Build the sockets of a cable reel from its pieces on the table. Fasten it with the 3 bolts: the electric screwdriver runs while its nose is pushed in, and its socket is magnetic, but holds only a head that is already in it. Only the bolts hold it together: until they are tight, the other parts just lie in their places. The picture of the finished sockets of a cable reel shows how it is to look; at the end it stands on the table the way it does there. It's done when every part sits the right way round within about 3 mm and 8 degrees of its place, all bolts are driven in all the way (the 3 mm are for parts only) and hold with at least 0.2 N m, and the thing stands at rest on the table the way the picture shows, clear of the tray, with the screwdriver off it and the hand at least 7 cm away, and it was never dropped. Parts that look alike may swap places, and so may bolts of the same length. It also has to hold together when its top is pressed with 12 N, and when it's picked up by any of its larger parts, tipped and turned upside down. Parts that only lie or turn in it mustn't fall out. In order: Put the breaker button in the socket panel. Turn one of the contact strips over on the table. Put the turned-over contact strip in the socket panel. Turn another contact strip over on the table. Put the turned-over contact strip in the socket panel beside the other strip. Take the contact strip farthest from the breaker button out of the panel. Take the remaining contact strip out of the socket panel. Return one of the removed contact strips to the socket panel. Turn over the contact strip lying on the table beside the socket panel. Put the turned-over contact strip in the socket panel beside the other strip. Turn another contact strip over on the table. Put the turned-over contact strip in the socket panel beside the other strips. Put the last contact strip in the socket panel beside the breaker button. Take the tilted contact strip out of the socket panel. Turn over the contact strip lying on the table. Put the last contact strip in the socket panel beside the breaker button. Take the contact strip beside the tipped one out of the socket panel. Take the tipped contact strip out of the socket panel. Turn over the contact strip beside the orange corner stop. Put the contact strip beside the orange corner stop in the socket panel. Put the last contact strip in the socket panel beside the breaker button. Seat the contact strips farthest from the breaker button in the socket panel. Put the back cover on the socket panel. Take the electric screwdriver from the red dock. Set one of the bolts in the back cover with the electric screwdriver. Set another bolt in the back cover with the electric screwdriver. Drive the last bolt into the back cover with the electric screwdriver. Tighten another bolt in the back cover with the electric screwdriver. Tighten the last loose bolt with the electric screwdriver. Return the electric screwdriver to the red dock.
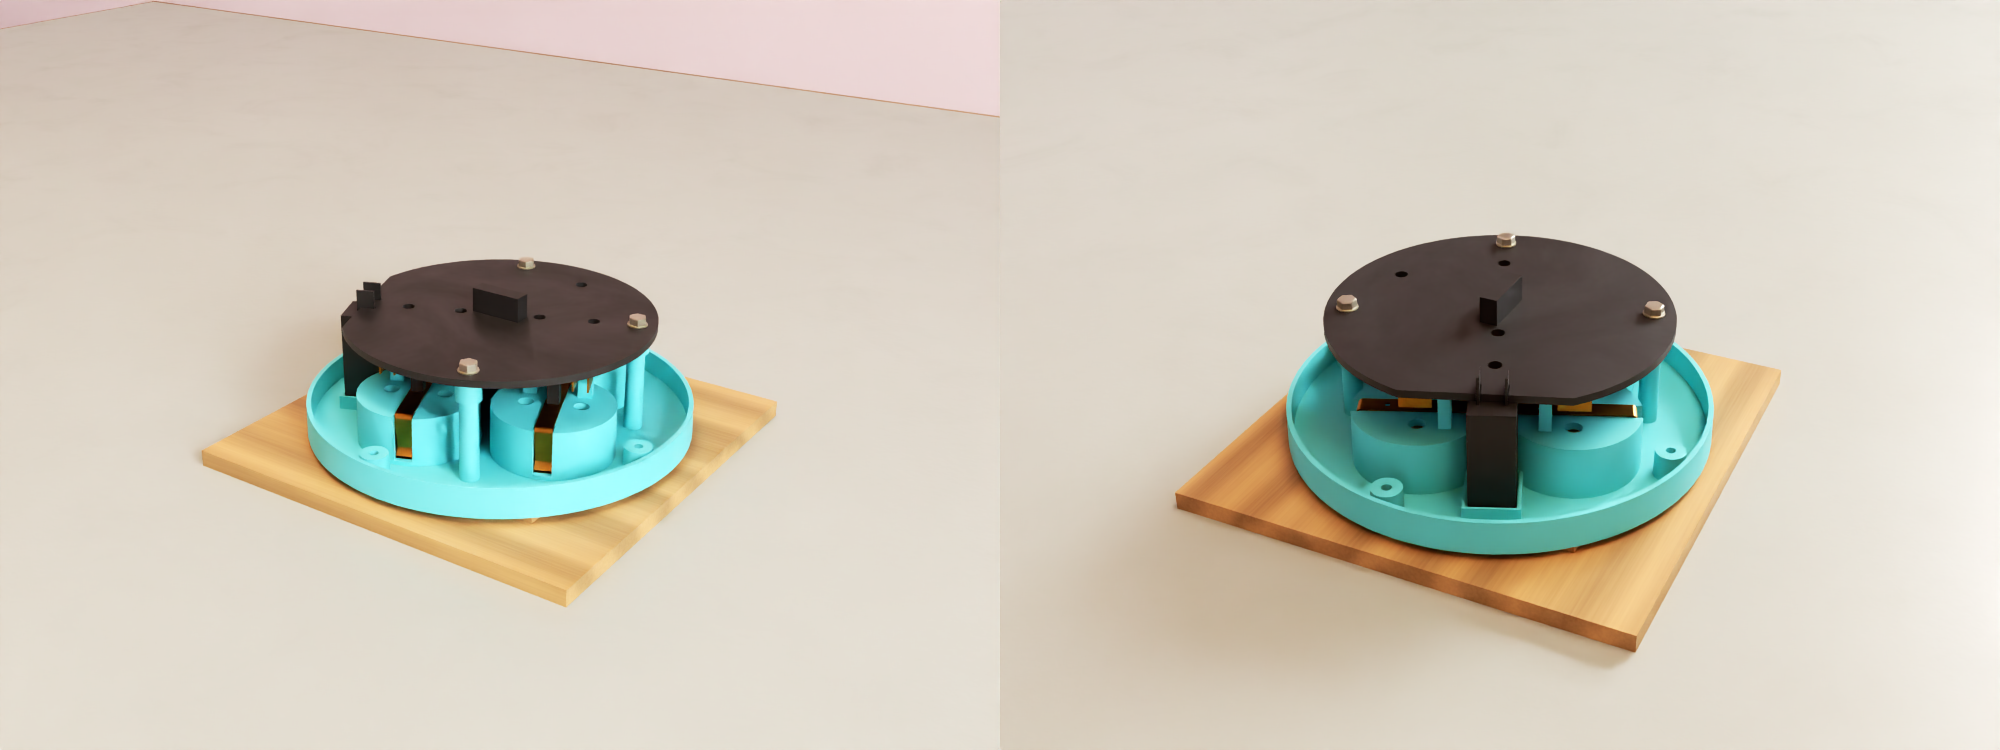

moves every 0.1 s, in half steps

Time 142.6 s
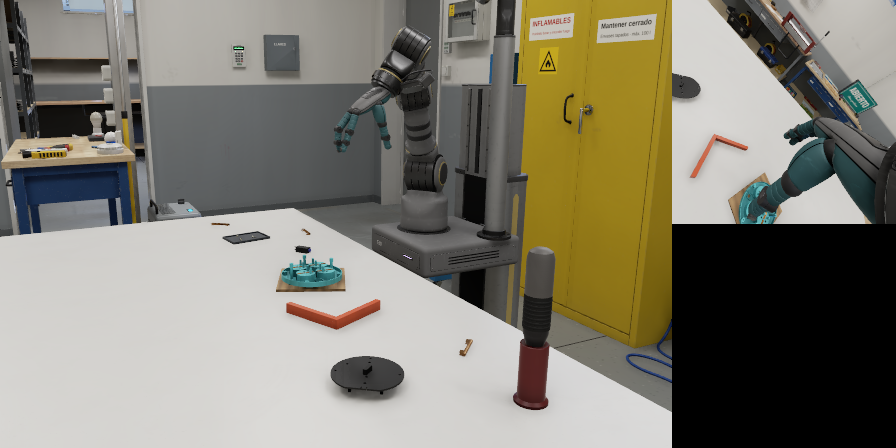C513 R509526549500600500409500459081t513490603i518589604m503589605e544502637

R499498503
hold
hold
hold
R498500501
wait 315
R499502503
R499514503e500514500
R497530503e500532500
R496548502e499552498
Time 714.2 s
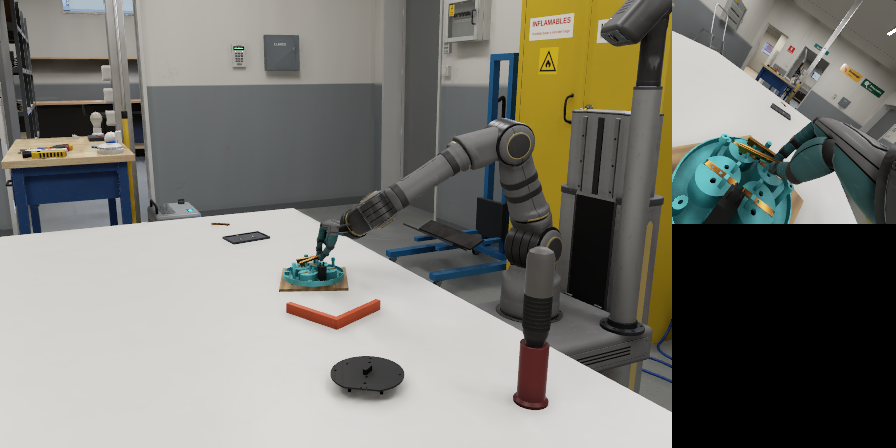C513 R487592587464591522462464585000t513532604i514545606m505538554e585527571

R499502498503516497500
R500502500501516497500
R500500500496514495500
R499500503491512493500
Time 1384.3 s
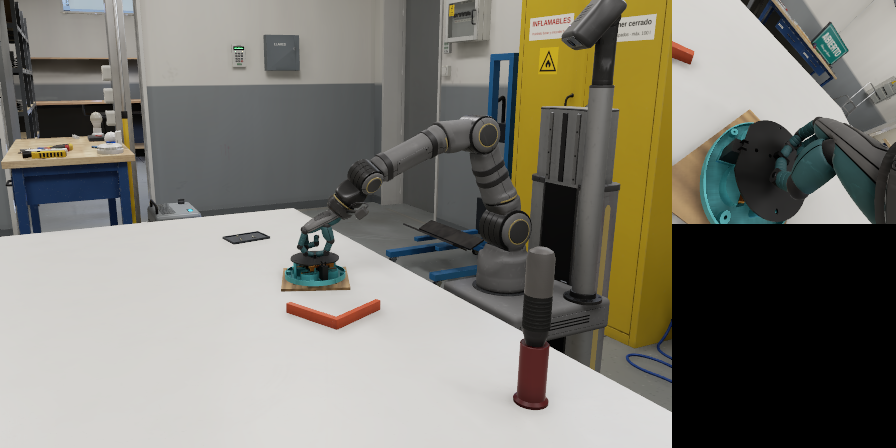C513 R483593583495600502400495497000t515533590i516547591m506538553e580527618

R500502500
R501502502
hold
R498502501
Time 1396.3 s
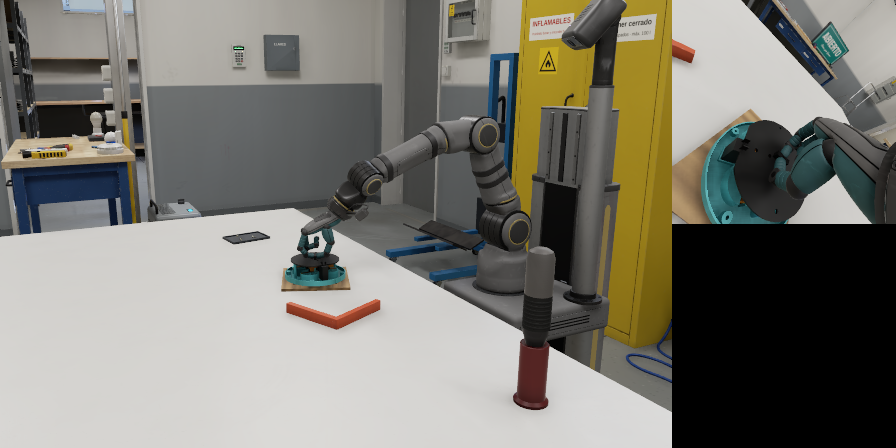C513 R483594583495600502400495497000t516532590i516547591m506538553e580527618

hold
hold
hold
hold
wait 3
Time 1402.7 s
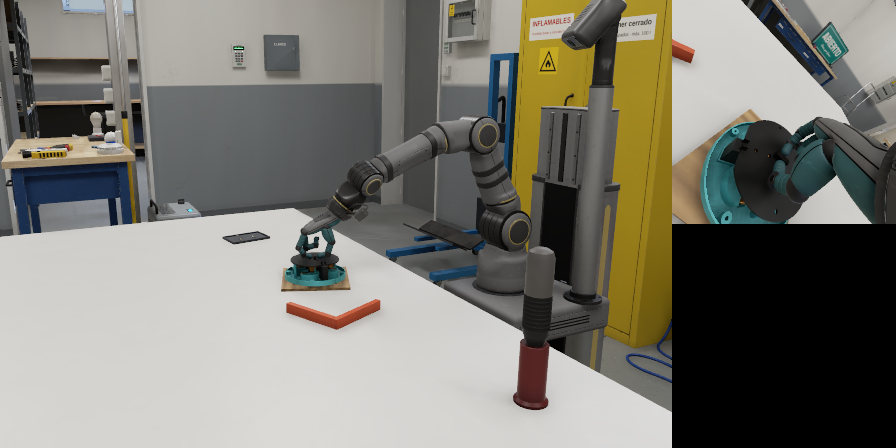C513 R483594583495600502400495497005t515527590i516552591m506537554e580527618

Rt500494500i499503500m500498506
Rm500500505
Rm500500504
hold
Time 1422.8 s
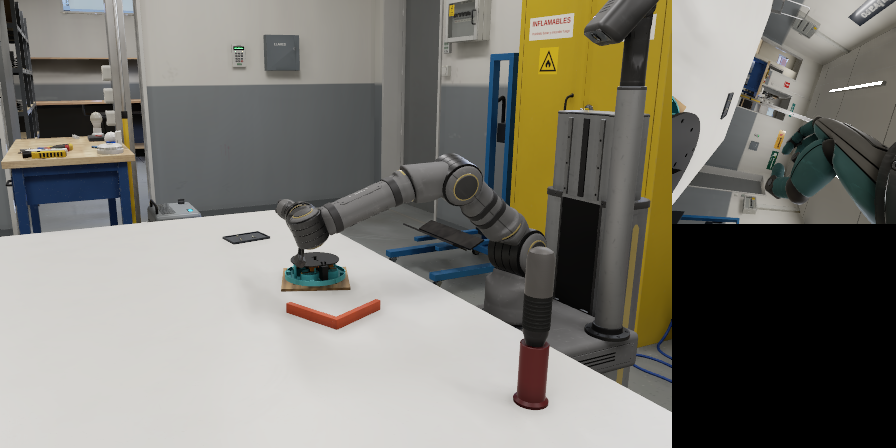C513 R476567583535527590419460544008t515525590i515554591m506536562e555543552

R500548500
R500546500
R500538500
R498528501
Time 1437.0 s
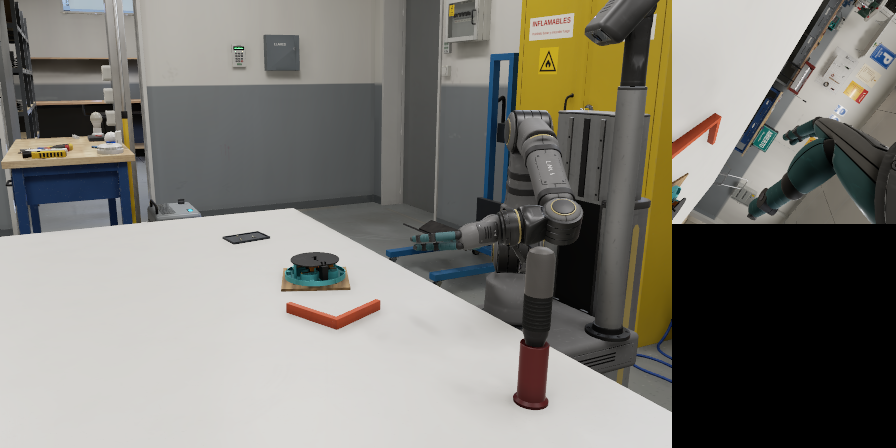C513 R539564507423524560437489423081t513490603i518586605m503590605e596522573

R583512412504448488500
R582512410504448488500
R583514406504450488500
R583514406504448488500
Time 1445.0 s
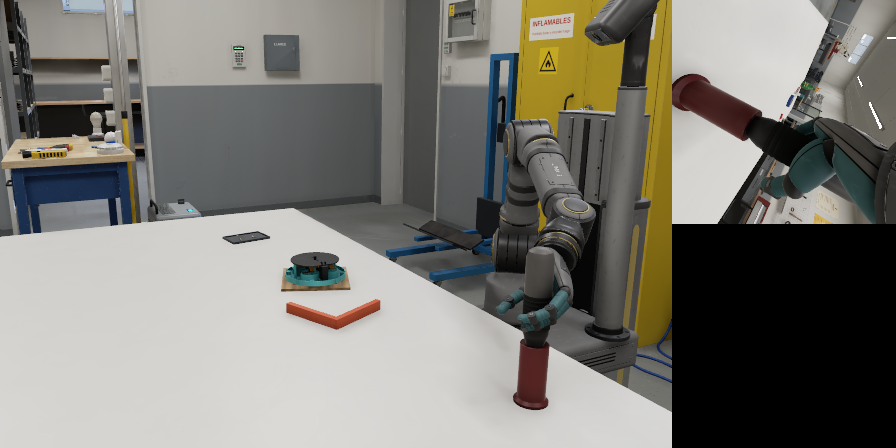C513 R556572443414542472531500405040t512513605i517565605m504565605e591526556

Rt500506500i500495500
Rt500505500i500495500m500495500
Rt500504500i500495500m500495500
Rt500500499i500499500m500499500
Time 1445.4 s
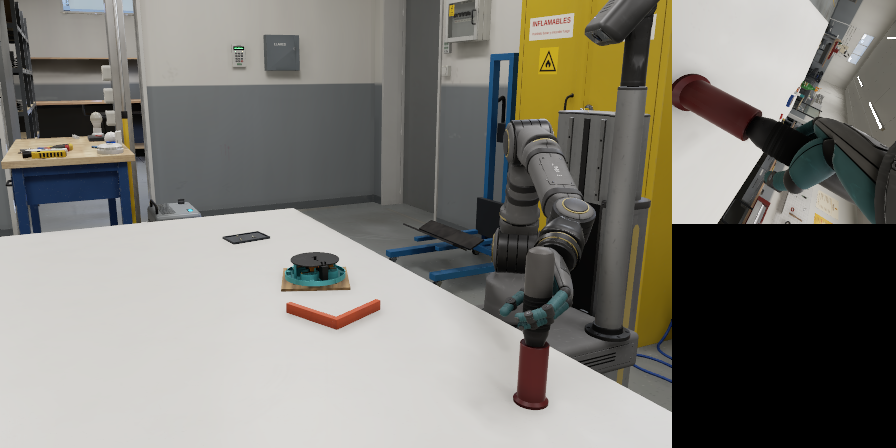C513 R556572443414542472531500405026t513520605i517558605m504558605e591526556

Rt501510498i500493499m500497499
Rt502522493i500486496m500493498
Rt503531487i499480492m500489496
Rt503523489i499485493m500490496
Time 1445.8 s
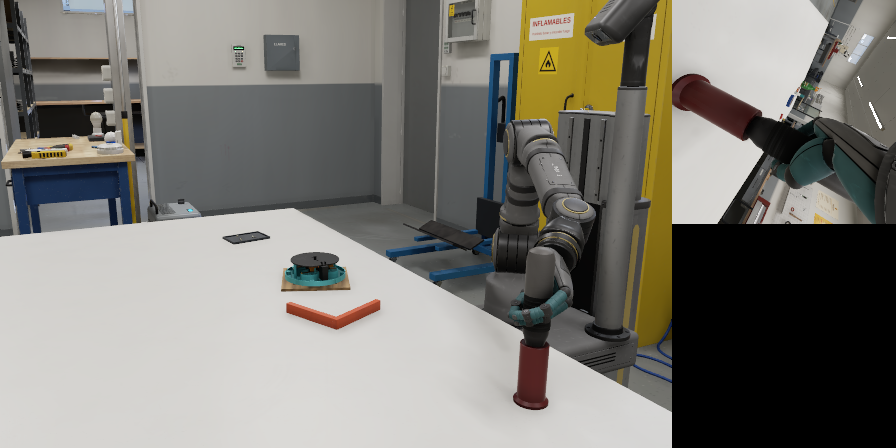C513 R555572443414542472531501405000t514537600i517546602m504551603e591526556

Rt499485505i501509503m500502502
Ri502510504m500501504
hold
Rt500494501m500497501
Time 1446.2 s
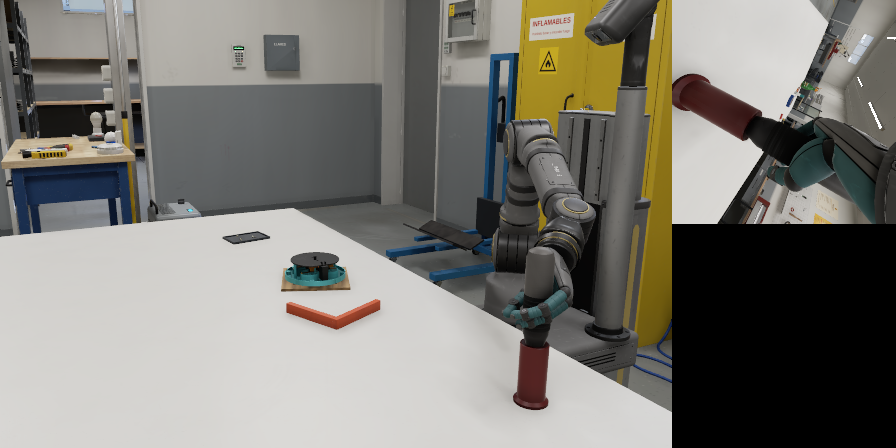C513 R556572443414542472531500405015t513525604i518554605m504550605e591525556

Ri500501500m500495500
Rm500494500
Rm500494500
Rt501514496i499491497m500496497
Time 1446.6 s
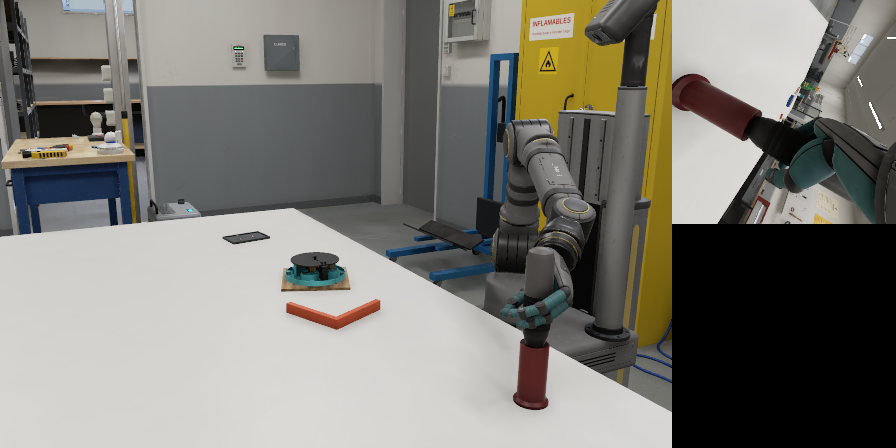C513 R556572443414542472531500405014t513523604i518555605m504544606e591525556

Rt503529488i499480492m501493494
Rt505538478i499474487m501489492
Rt504527483i499482490m500492495
Rt504524486i499483491
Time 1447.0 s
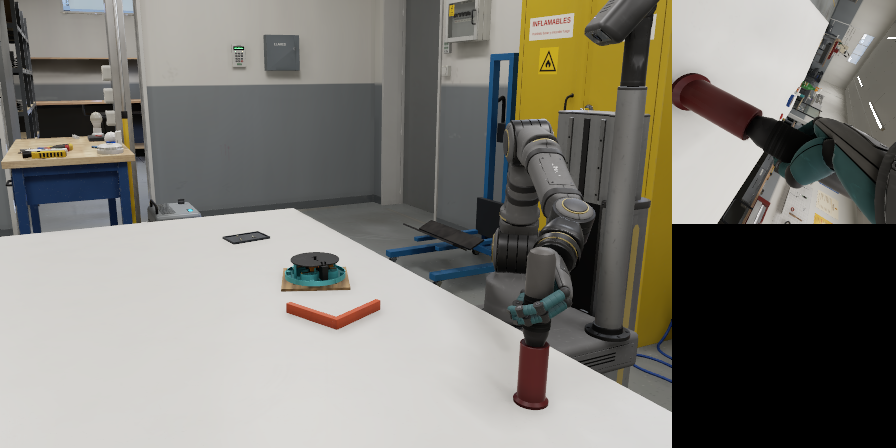C513 R555572443414542472531501405000t514539599i518544602m504537601e591526556

R501498502
Ri499482491
R501492502t504526484m500495498
R501478502i499482491
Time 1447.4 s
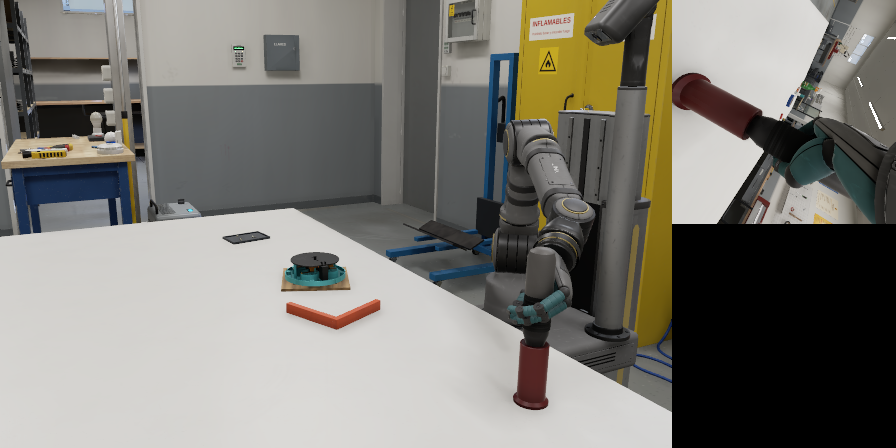C513 R555572443414542472531501405000t514537600i517544602m504536600e591525556

R501462502
R501444502
R499438503
R497432503
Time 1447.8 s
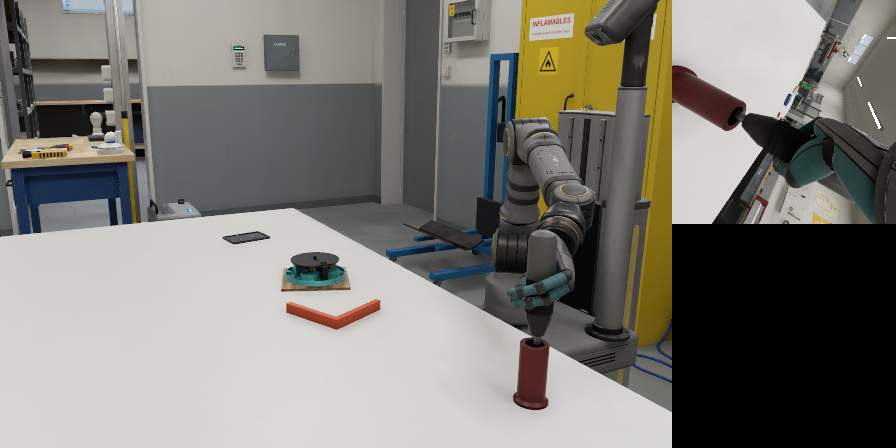C513 R556565443414542472531501405000t513538600i517544602m504535600e592525558

R497434503
R497434503
R498436501
R502436499
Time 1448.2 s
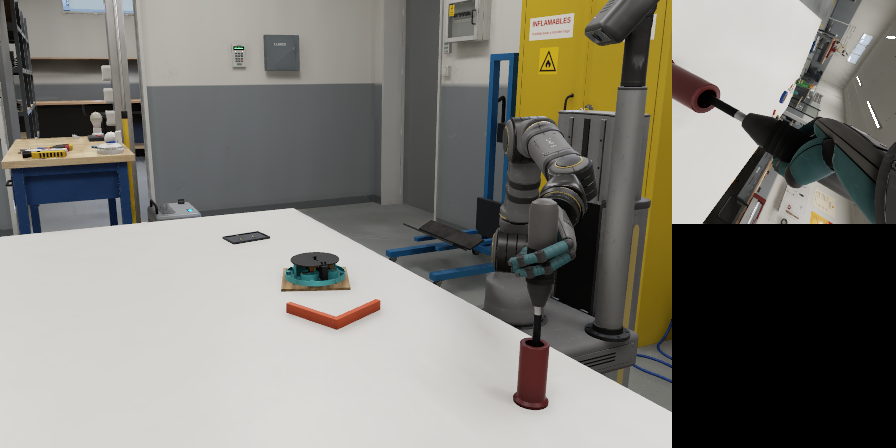C513 R555554443414542472531501405000t513538600i517544602m504535600e592524559

R501444497
R500454500
R498468501
hold
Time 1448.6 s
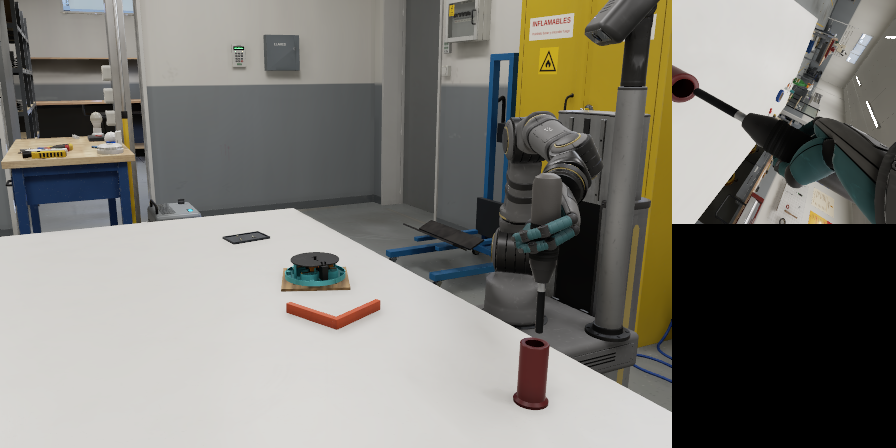C513 R556546442414542472531501405000t513538600i517544602m504535600e592524559

hold
hold
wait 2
Ri499481490
hold
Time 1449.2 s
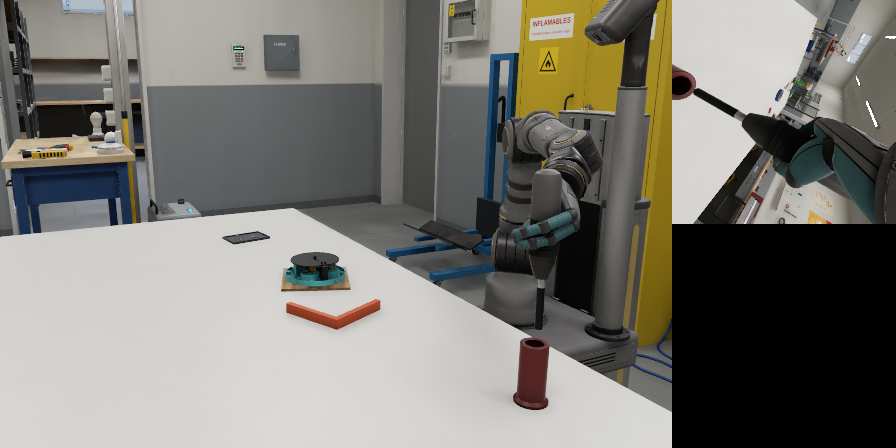C513 R555545442414542472531501405000t513538600i517544602m504535600e592524559

hold
Ri499482490
hold
hold
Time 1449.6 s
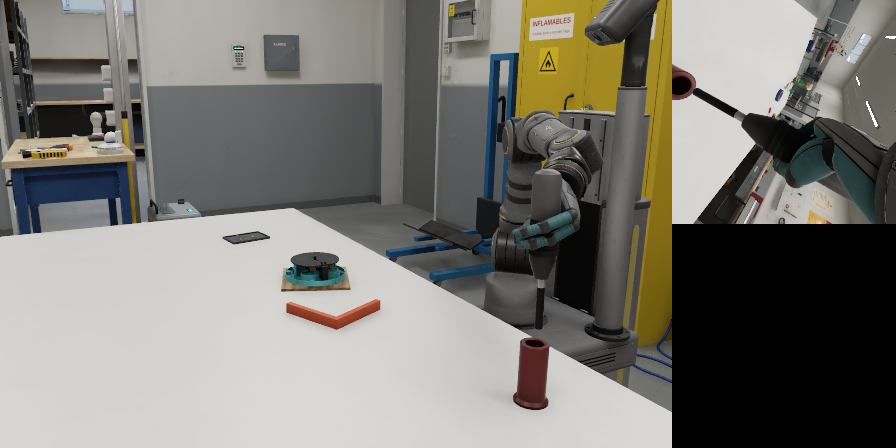C513 R555545442414542472531501405000t513538600i517544602m504535600e592524559

hold
hold
hold
hold
hold
hold
Rm501496497
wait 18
Rt504526485i499481490
hold
hold
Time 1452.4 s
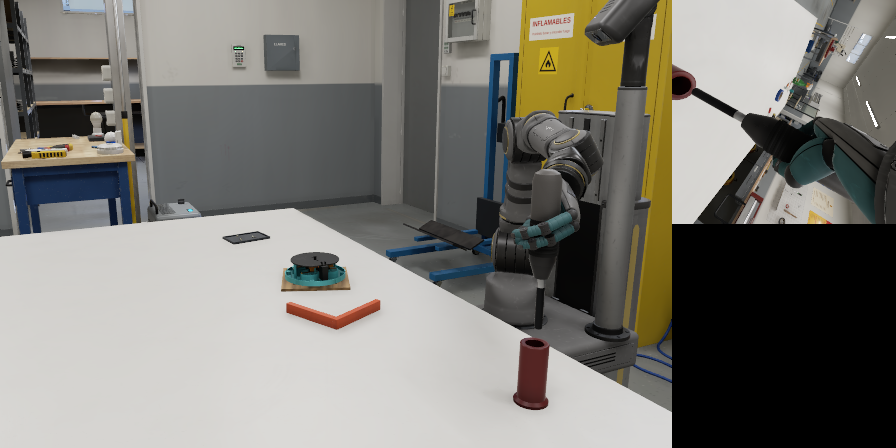C513 R555545442414542472531501405000t513537600i517544602m504535600e592524559

Rt504526484
hold
hold
hold
hold
Ri499481489
hold
Rt504526485
hold
hold
hold
Rt504526484
hold
hold
hold
hold
hold
hold
hold
hold
hold
hold
hold
hold
hold
hold
hold
hold
hold
hold
hold
hold
Rt504526485
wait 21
B500499500
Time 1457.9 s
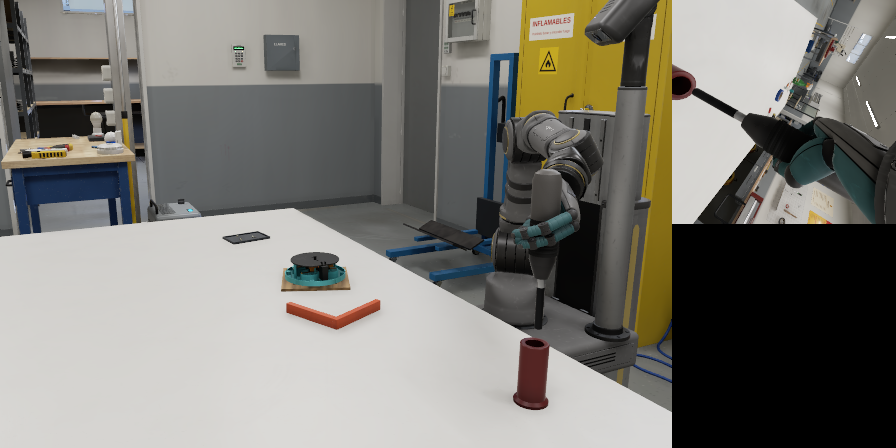C513 R555545442414542472531501405000t513537600i517543602m504534600e592524559

B500496500
B499490500
B499484500
B498477500
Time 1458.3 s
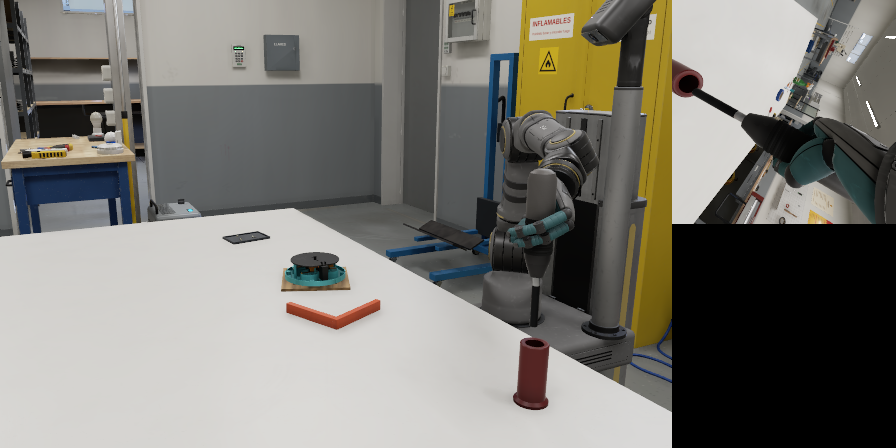C513 R554545446414542472531501405000t513537600i517543602m504534600e591524563

B498471500
B497465500
B497460500
B497455501
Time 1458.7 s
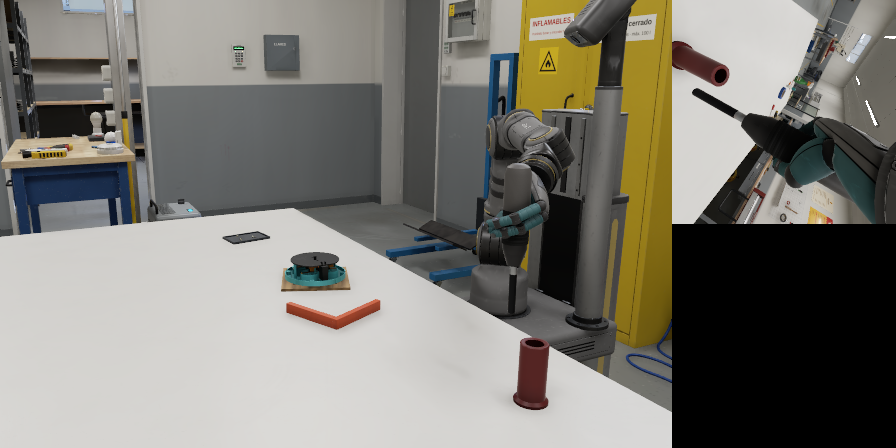C513 R550545459414542472531501405000t513537600i517543602m504534600e586524576

B497450501
B496446500
B495441500
B495437500
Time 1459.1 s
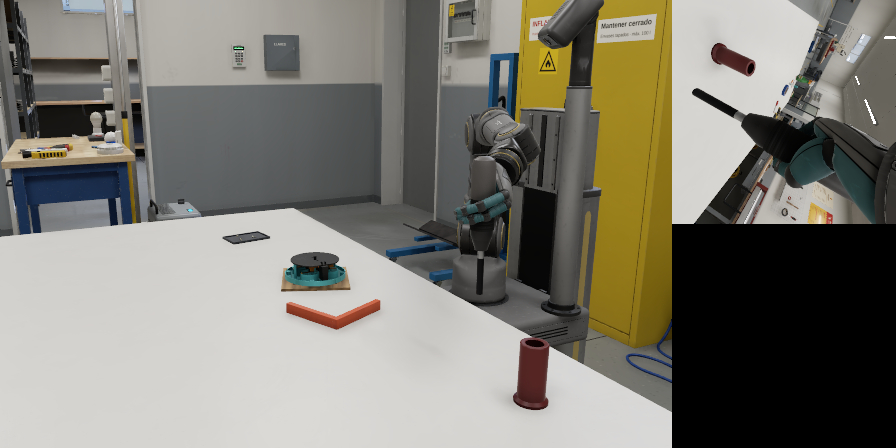C513 R542545480414542472531501405000t513537600i517543602m504534600e579524597

B495434501
B495431501
B495429500
B495426500
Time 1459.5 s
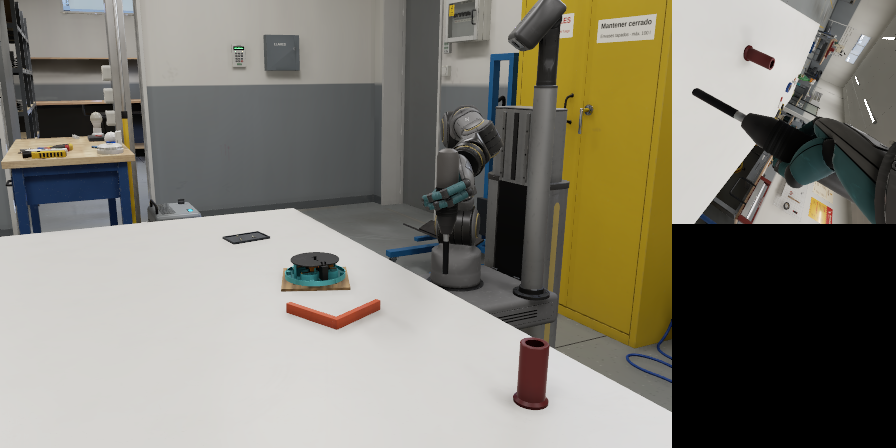C513 R533545507414542472532501405000t513537600i517543602m504534600e569524624

B494425500
B494424501
B494423501
B495423501
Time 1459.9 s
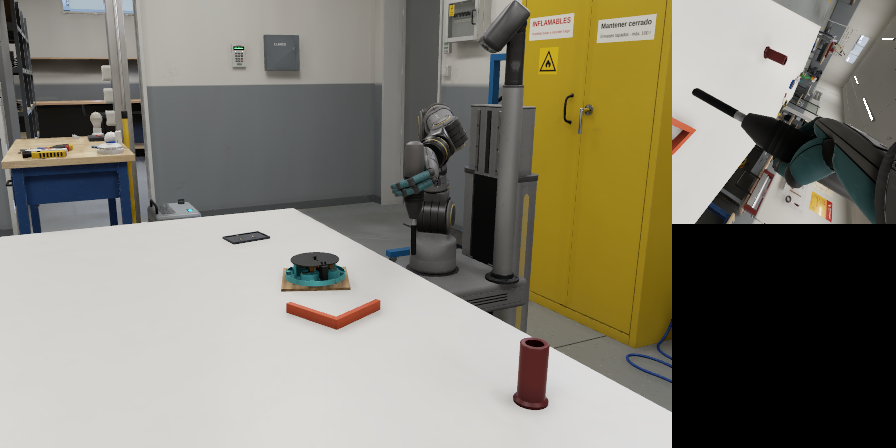C513 R523545537414542471532501405000t513537600i517543602m504534600e559524654

B495424500
B494425500
B494426500
B495428500
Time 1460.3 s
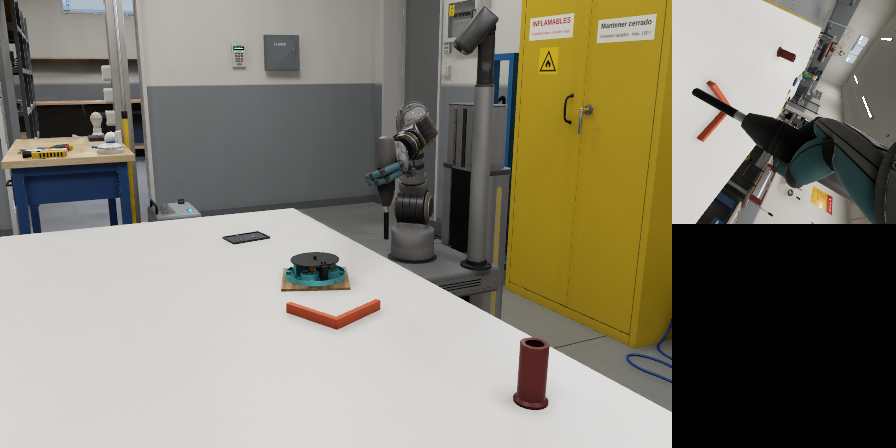C513 R513545567414542471532501405000t513537600i517543602m504534600e548524684

B495431501
B495434501
B495437500
B496441500
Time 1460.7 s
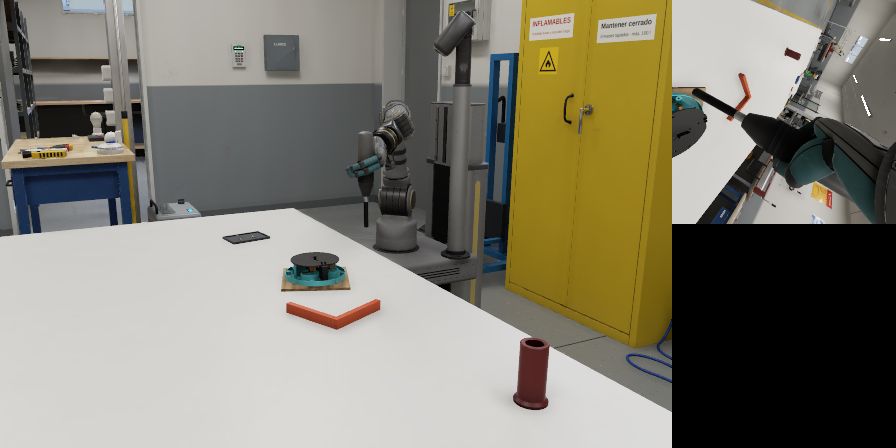C513 R503545593414542471532500405000t513537600i517543602m504534600e539524710

B496445500
B496450501
B496455500
B497460500
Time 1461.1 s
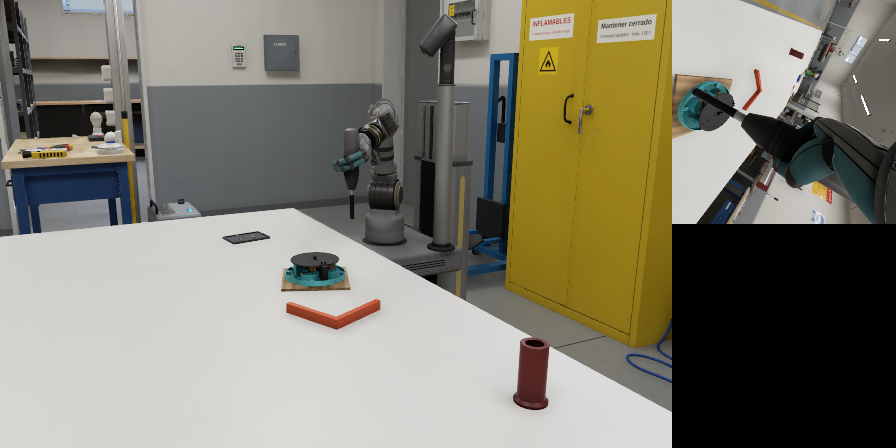C513 R496545613414542471532500405000t513537600i517543602m504534600e532524730

B498466500
B498471501
B498477500
B499483500
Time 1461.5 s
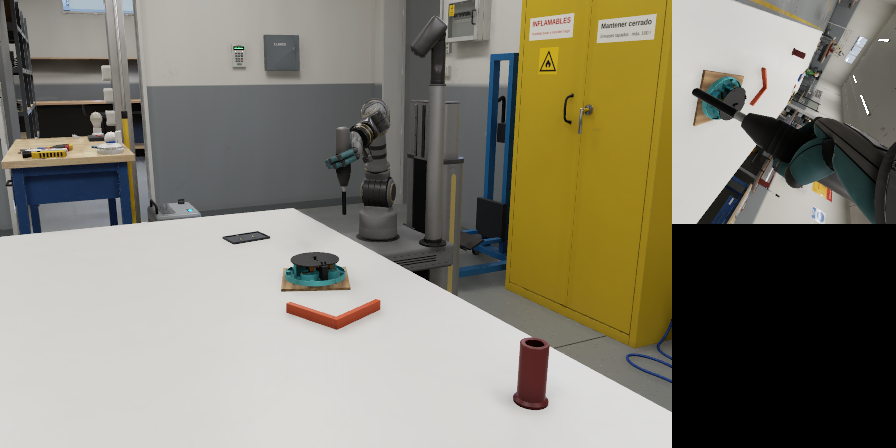C513 R492545625414542471532500405000t513537600i517543602m504534600e528524742

B500490500
hold
hold
hold
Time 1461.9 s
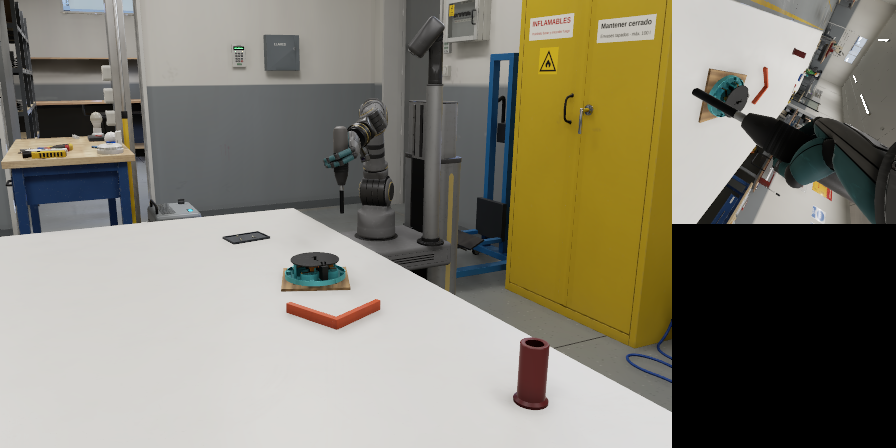C513 R491545627414542471532501405000t513537600i517543602m504534600e526524744

hold
hold
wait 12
R495498504
R486500512500506500500
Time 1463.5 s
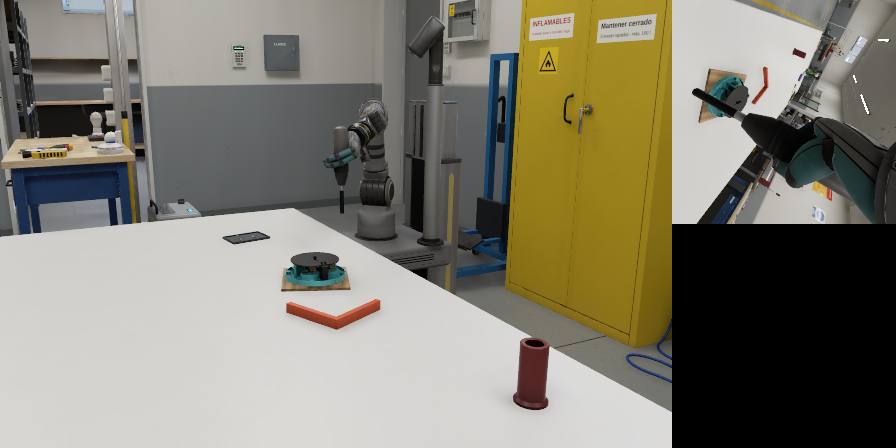C513 R491545627414542471532500405000t513537600i517543602m504534600e527524744

R470502523500512500500
R452506537500520500500
R436506550499526498500
R420510563501532497500
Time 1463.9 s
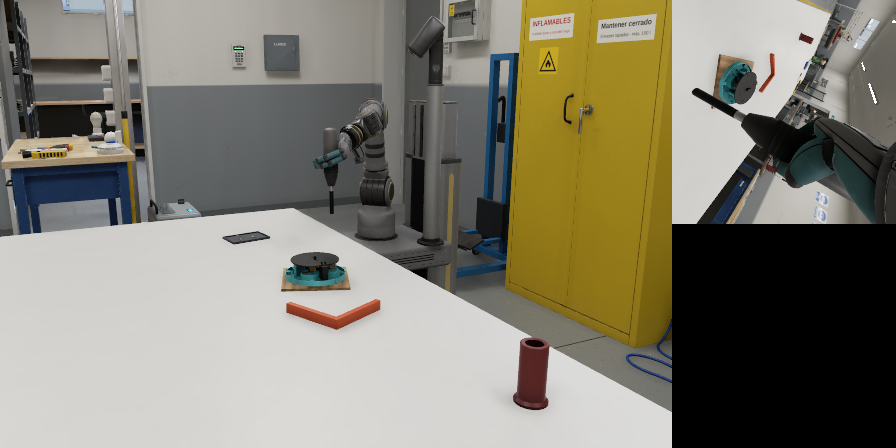C513 R483547634411542481521500402000t513537600i517543602m504534600e527524746

R411510573502536499500
R409512578502540499500
R407512579500540500500
R407510579500540500500
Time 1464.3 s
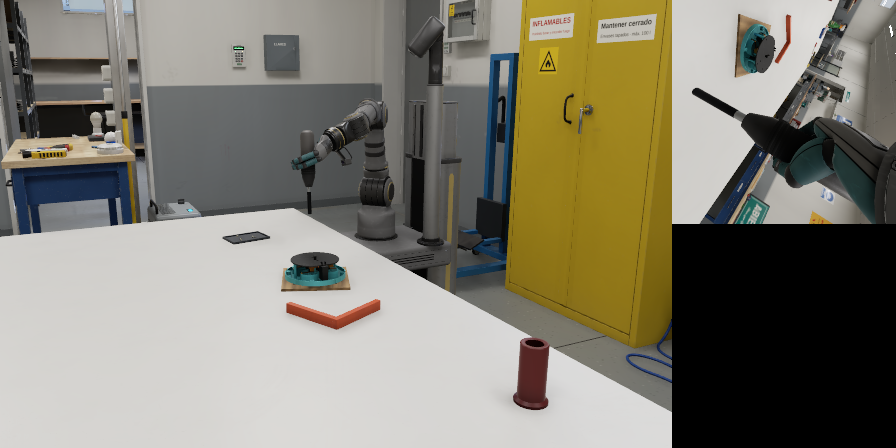C513 R467549647409541501499501400000t513537600i517543602m504534600e527523749

R402510578500540500500
R403510576500540500500
R402512577500540500500
R405514575500540500500
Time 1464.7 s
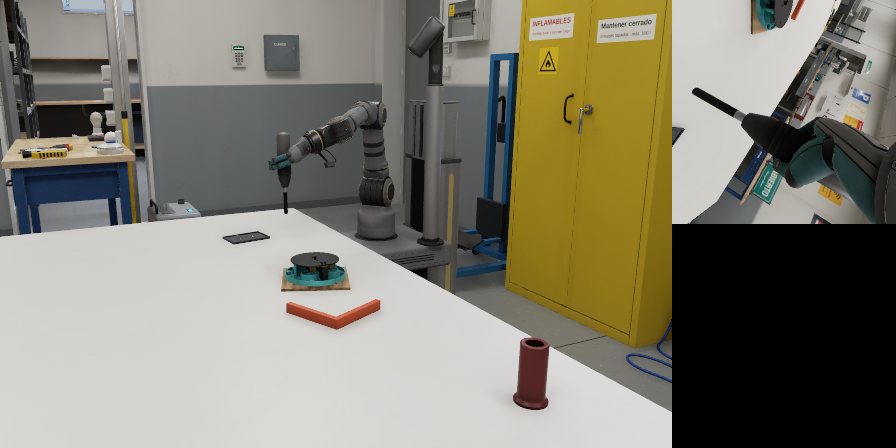C513 R451551660411541522476501403000t513537600i517543602m504534600e525523750

R405514575500540500500
R409512574500540500500
R406512573502540499500
R410520571500538500500
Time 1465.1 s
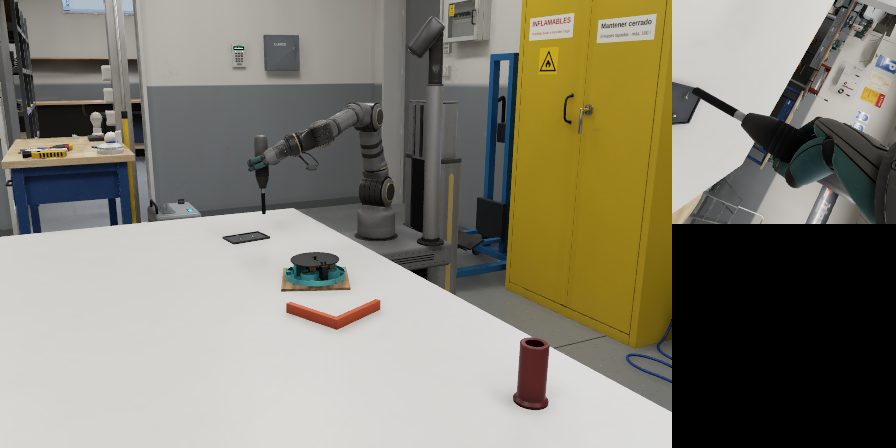C513 R435554673419541542455501411000t513537600i517543602m504534600e522524747

R419532565500534500500
R443550547500528500500
R468558528500520500500
R487554510
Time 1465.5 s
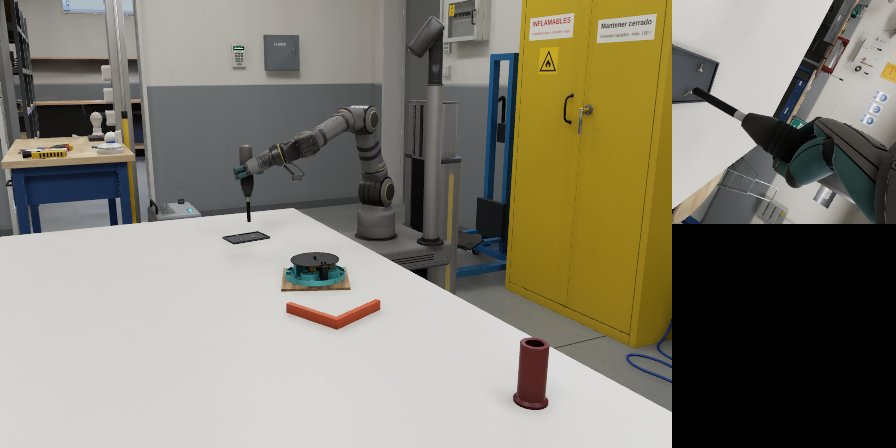C513 R426562680426540554441501419000t513537600i517543602m504534600e518526743

R497540503
R500522500
hold
hold
